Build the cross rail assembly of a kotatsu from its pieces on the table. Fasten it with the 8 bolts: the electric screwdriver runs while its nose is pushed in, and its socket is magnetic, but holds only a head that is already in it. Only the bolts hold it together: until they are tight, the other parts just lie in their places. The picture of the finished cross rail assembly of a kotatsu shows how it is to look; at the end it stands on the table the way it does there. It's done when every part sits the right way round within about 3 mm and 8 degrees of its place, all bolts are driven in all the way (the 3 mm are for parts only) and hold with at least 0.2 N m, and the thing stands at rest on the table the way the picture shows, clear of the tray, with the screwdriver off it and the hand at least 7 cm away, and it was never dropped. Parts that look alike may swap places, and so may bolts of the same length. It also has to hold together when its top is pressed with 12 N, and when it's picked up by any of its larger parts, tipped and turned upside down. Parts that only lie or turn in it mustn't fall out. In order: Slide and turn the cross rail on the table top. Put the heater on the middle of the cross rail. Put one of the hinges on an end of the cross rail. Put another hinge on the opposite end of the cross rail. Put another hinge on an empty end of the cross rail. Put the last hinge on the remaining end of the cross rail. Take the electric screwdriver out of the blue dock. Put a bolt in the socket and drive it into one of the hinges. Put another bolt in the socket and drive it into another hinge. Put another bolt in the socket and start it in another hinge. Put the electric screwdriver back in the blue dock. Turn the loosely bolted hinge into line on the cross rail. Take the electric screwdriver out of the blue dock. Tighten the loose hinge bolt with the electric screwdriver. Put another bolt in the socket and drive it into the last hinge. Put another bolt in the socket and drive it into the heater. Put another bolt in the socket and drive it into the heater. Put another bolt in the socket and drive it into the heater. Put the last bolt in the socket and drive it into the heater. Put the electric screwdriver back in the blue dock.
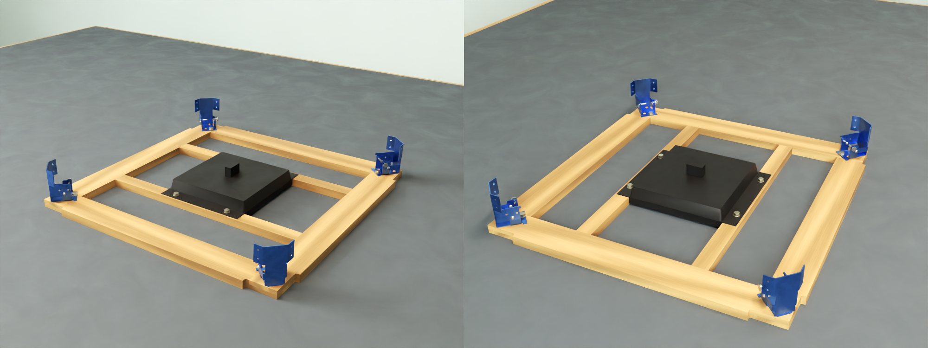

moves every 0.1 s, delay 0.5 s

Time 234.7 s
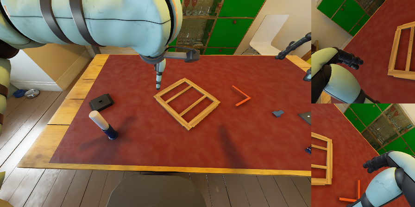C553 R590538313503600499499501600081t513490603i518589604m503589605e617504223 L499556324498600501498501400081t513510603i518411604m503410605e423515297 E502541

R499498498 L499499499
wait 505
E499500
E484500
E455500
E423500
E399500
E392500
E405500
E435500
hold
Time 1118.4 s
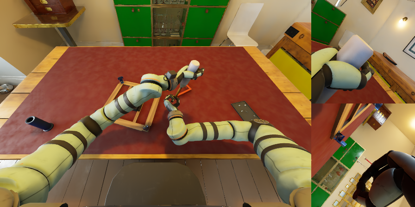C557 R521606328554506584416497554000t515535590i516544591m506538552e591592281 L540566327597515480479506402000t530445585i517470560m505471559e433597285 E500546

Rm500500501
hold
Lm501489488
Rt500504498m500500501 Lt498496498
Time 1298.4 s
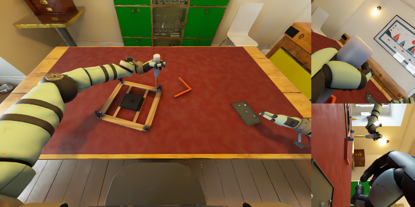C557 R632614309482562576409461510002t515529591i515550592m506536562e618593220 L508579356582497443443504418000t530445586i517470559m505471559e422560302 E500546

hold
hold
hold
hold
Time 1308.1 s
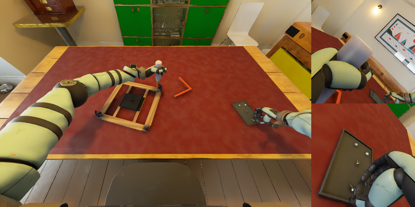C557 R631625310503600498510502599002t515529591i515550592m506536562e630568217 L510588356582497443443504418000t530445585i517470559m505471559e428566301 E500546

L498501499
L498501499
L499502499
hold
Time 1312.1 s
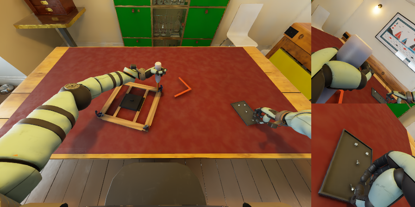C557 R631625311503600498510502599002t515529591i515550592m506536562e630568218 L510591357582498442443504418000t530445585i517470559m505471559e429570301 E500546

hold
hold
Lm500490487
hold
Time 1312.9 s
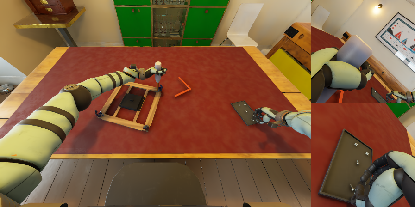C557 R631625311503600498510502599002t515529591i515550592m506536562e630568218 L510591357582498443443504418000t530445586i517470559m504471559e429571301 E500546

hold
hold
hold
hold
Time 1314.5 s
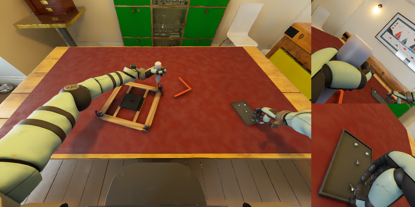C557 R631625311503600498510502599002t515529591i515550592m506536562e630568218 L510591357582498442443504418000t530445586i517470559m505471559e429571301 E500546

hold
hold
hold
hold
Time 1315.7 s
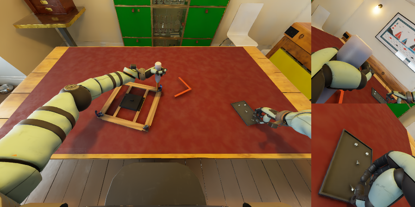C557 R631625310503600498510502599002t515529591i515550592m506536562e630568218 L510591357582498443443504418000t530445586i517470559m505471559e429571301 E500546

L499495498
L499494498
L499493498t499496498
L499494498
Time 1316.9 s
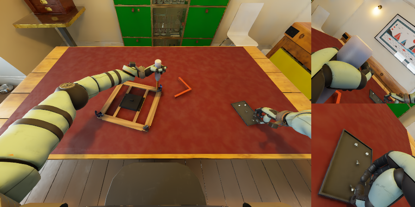C557 R631625310503600498510502599002t515529591i515550592m506536562e630568217 L509587356582497443443504418000t530445585i516470559m504471559e426569300 E500546

L499495498
L499495499
L499494499m501490487
L499494498
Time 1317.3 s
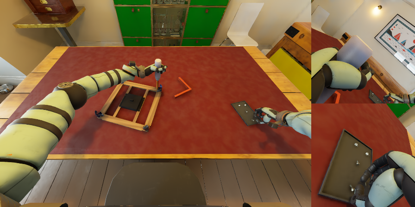C557 R631625310503600498510502599002t515529591i515550592m506536562e630568217 L510586356582497443443504418000t530445585i516470559m504471559e426568300 E500546

L499492498
L499488499
L499484499
L499484498
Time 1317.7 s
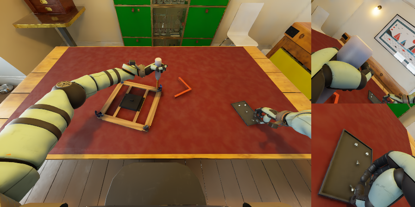C557 R631625310503600498510502599002t515529591i515550592m506536562e630568217 L510584356582497442443504418000t530445586i516470559m504471559e425567301 E500546

L499486498
L499491498m500490488
L499496498
Lt499495497
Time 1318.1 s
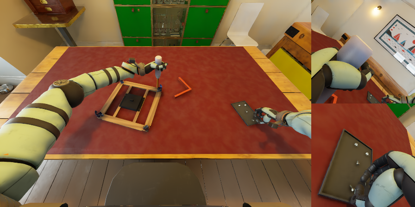C557 R631625310503600498510502599002t515529591i515550592m506536562e630568217 L510581357582497443443504418000t530445586i516470559m505471558e424565301 E500546

Li502493486
hold
hold
hold
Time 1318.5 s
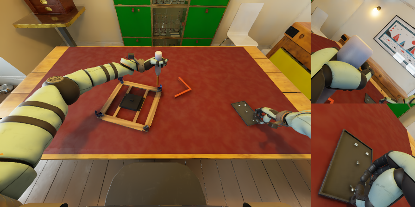C557 R631625310503600498510502599002t515529591i515550592m506536562e630568217 L510577356582497443443504418000t530445586i516470559m505471558e422563301 E500546

L499496499
L499492499
L498485498
L497476498
L488475495501496500500
L473481489501491501500
L459487485500488501500
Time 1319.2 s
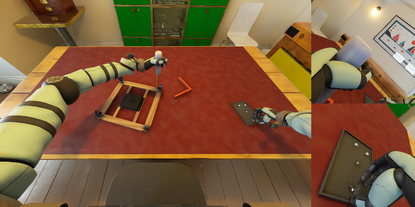C557 R631625310503600498510502599002t515529591i515550592m506536562e630568217 L510576357582497442443504418000t530445586i517470559m505471558e422562301 E500546

L453491482500486500500m499490488
L452494481501485500500
L452496480501484500500
L452496479500484500500m500490488
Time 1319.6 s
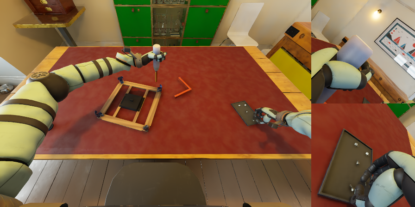C557 R631625310503600498510502599002t515529591i515550592m506536562e630568217 L504567355586497448449504414000t530445586i517470559m505471558e410557298 E500546

L451496480500485500500
L451496480501485500500i501493486
L452496480501485500500
L453496481500485500500
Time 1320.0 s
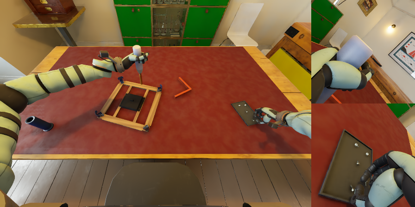C557 R632625310503600498510502599002t515529591i515550592m506536562e630568217 L484565348596497471471504404000t530445586i517470559m504471558e387558283 E500546

L453495481500485500500
L453495481501484500500m501490488
L452495482501484500500
L453496482501485499500
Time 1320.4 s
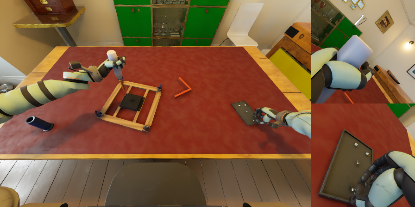C557 R632625310503600498510502599002t515529591i515550592m506536562e630568217 L462564339600498495495504400000t530445586i516470559m504471558e371560261 E500546

L458496483501486499500
L467497487500489500500
L477497492500493500500
L487498496501496500500
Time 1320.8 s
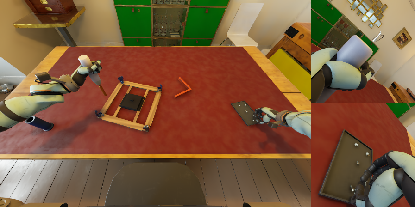C557 R632625310503600498510502599002t515529591i515550592m506536562e630568217 L441562332598499519519504402000t530445586i516470559m505471558e364562238 E500546

L495498498
Lm500490489
hold
hold
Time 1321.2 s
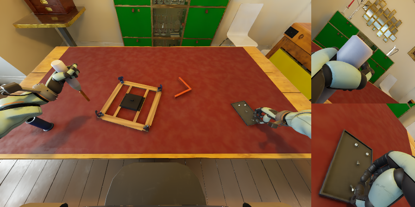C557 R632625311503600498510502599002t515529591i515550592m506536562e630568218 L425561327594499535535504407000t530445586i516470559m505471558e364564222 E500546

L499498499499500500500
hold
hold
hold
hold
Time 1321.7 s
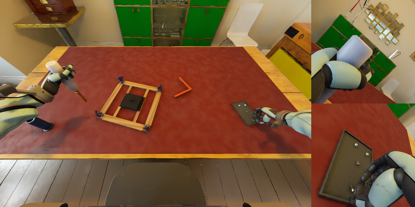C557 R632625310503600498510502599002t515529591i515550592m506536562e630568218 L425561326593498536536505407000t530445586i516470559m505471559e364565221 E500546

hold
hold
hold
hold
hold
Lt498494497
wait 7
Li502492487
Lt498494496
hold
hold
Lm499490488
hold
hold
Lm500490488
hold
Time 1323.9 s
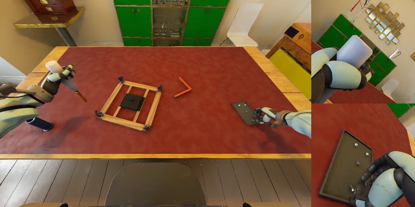C557 R632625310503600498510502599002t515529591i515550592m506536562e630568218 L424561326593498536536504407000t530445586i517470559m505471559e364565221 E500546

hold
hold
hold
Lm501490488
hold
hold
hold
Lt499495496
hold
hold
hold
Lm500490488
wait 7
Lt498496498
Li501493486
Ri500501501
Rt500494506i499508508m499502506
Rt500480513i499522513m498508525
Rt501470513i499532511m497531540
Rt500469508i502530504m498549536 Lm499490488
Rt499477501i504518500m499546520
Rt498487498i504508498m501526504
Rm501512499
hold
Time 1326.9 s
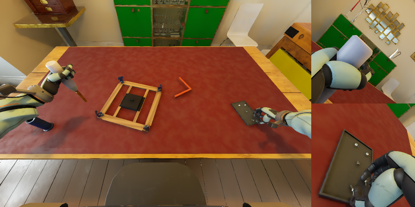C557 R632625310503600498510502599020t515519600i514564603m505538577e630568218 L424561326593498536536504407000t530445585i516470559m505471559e364565221 E500546

Rt499499500i500501500m500503500 Lm501490488
hold
hold
hold
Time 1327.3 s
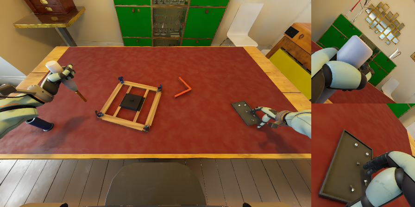C557 R632625310503600498510502599081t514491604i517588604m503586605e630568218 L424561326593498536536504407000t530445585i516470559m504471559e364565221 E500546

hold
hold
hold
hold
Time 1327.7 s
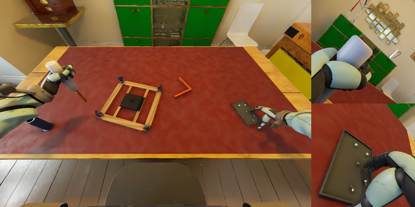C557 R632625310503600498510502599081t513489603i518589604m503589605e630568218 L424561326593498536536504407000t530445585i516470559m505471559e364565221 E500546

Lt499495497
hold
Li502492487
hold
hold
Lt498495497
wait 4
R500498499t500502501i500495501m500498500
R499493499t500507501i500489501m500492500
R498488500t500511501i500485501m500488500
R491484503501496500500t500512500i500487500m500488500 L500498498
R482481506502492500500t500512500i500488500m500488500
R469484511502487499500t500512500i500488500m500488500
R458489516502482498500t500513500i500488500m500488500
R454491517503480499500t500512500i500488500m500488500
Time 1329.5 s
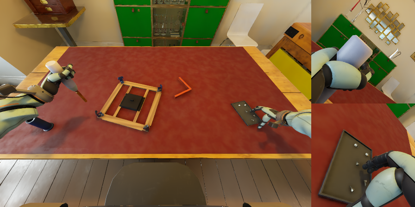C557 R631623310503600498510502599077t513494604i517581605m503585605e631566218 L424561326593498536536504407000t530445585i517470559m505471559e364565221 E500546

R453492517503480499500t500511500i500495500m500488500
R454491516503480499500t500509500i500495500m500495500
R455490516504479499500t500503500m500495500 Lm500490487
R455491517504479499500t500503500m500497500e495514528
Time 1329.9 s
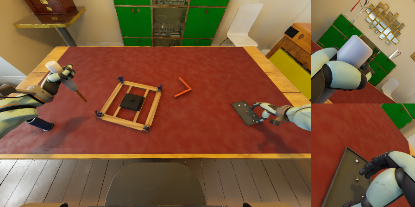C557 R621617315505600501495499600048t513508604i517566605m503570605e632564222 L424561326593498536536504407000t530445585i517470559m505471559e364565221 E500546

R454492518503479499500i500498500m500498500
R453492518503479500500t500506499i500495499m500497499 Li501492487
R454491517503480500500t501509498i500494498m500496499
R454491516504480499500t500501500i500501500m500499500 Lm500490488
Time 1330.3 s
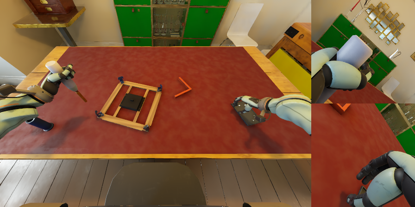C557 R601614322506600507464496593025t513520605i517557605m503559605e631566232 L424561326593498536536504407000t530445585i517470559m505471559e364565221 E500546

R454491517504479499500
R455492518503479499500m500502501e478517538
R455492517503480499500
R455491517504480499500
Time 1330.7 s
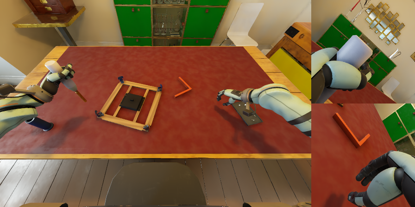C557 R579610331505599514434493575016t513525604i517552605m503555605e627572246 L424561326593498536536504407000t530445585i516470559m505471558e364564221 E500546

R456491517504480499500 Lt499494497
R456492517503480499500
R455492517503480499500
R454491516504480499500
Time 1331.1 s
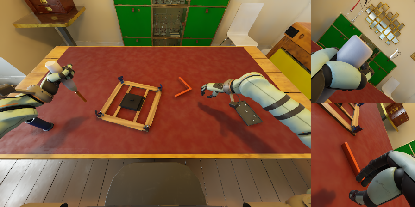C557 R558608340502598520414492550019t513524604i517555605m503555605e618578263 L424562326593498536536504407000t530445585i516470559m504471558e364565221 E500546

R455490515504481499500
R456490516503481498500
R457491517503480498500
R462499514503483499500
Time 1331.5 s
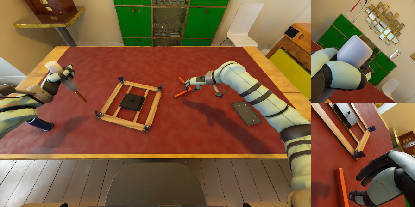C557 R541605347498597524403492524019t513523604i517555605m503555605e604580280 L424562326593498536536504407000t530445586i516470559m504471558e364565220 E500546

R470509511503487500500
R483519507502493500500
R494526503
R500523502
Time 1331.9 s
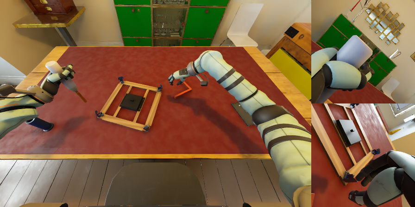C557 R520602355492596526400494493019t513523604i517555605m503555605e586577294 L424561326593498536536504407000t530445586i516470559m504471558e364565220 E500546

R501515502 Li502493487
R500507500501500500500
R501501499
Lm500490489
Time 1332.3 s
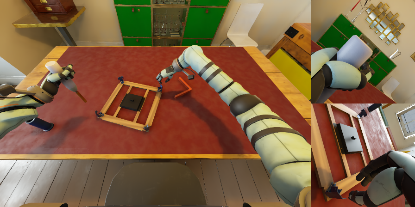C557 R509610360489596527403495476019t513523604i517555605m503555605e574579297 L425562326593498536536504407000t530445586i516470559m504471558e364565220 E500546

Lt498494496
hold
hold
hold
